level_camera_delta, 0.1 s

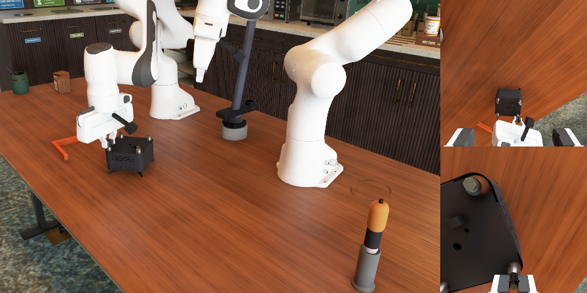R -329 500 1074, -2 100 -1, -47 -1 -88, 8. L -46 283 1070, -17 98 1, -8 0 -100, 80. Camera 1368, 1 43 90, 100 -1 0

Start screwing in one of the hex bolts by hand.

R499503501500512500515 L500500500
